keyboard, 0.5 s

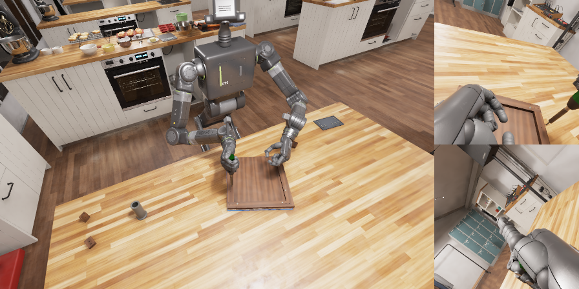R 55 601 505, 68 -3 -73, -73 -5 -68, 0, tips 66 95 80, 22 41 72, 5 39 71, -11 36 69, -28 42 74. L 169 706 622, -84 53 -14, -24 -13 96, 6, tips 17 -32 106, 18 -62 108, 6 -44 74, -10 -40 66, -21 -39 59. Base. Camera 850, -5 69 72, 100 7 0

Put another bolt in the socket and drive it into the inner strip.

R> a7 f17 s5 L> a46 f41 s39 i8 q6 l5
